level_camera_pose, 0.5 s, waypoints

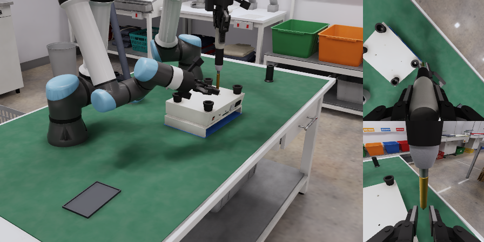R 112 503 1330, 82 40 40, 44 0 -90, 19. L 134 308 1340, 0 100 -1, 19 0 -98, 34. Camera 704, 0 43 90, 100 -1 0
R528626583582540540544500410019 L534577585500600499519500402034

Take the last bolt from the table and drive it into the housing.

R527625582582540540544500410020 L534576585500600499519499402025
